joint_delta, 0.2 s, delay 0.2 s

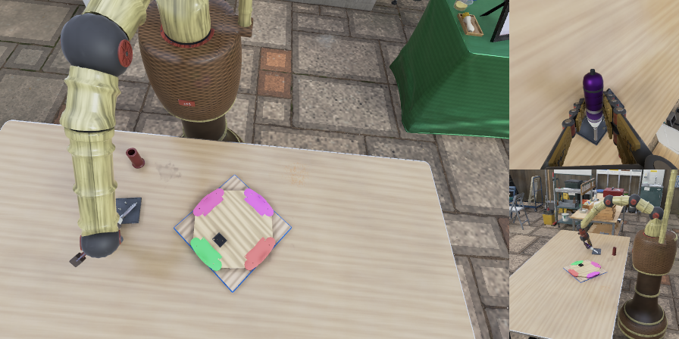R joints 6 65 21 56 -31 54 -132, 687 -187 61, -23 -40 -89, -47 -75 46, 34. Torso joints 367. Base. Camera 858 241 959, -45 4 -89, -7 99 8

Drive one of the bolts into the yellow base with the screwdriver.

R501502496496501504496487
